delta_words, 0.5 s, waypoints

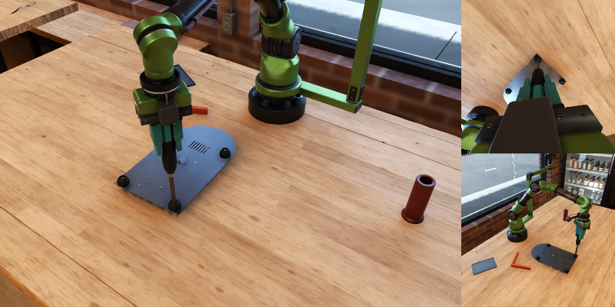R -124 519 662, -1 100 0, -93 0 -37, 28. Camera 720, 0 63 77, 100 0 0

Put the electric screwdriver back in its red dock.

R right 52 up 52 near 1 tipaway 0 close 27
